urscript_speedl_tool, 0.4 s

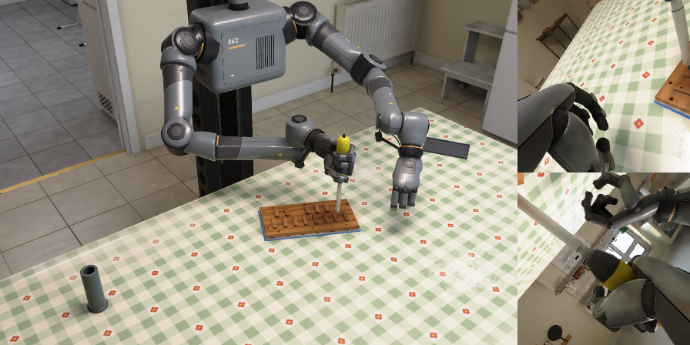R 196 741 1118, -3 2 -100, 100 1 -3, 0, tips 38 58 105, 24 37 71, 6 36 70, -12 33 64. L 362 881 1173, 0 100 0, 22 0 97, 2, tips 17 -33 107, 25 -59 109, 6 -44 75, -13 -40 66. Base. Camera 950, -1 55 84, 100 2 0

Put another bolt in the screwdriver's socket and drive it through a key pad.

speedl(in_tool([0.021, -0.002, -0.001, 0.00, 0.00, 0.00]), a=5) # right
rq_move(255) # right
set_thumb([0.000, 0.000, 0.000]) # right
set_index([0.000, 0.000, 0.000]) # right
set_middle([0.000, 0.000, 0.000]) # right
set_ring([0.000, 0.000, 0.000]) # right
speedl(in_tool([0.000, 0.000, 0.000, 0.00, 0.00, 0.00]), a=5) # left
rq_move(252) # left
set_thumb([0.000, 0.000, 0.000]) # left
set_index([0.000, 0.000, 0.000]) # left
set_middle([0.000, 0.000, 0.000]) # left
set_ring([0.000, 0.000, 0.000]) # left
set_base([0.000, 0.000, 0.000])
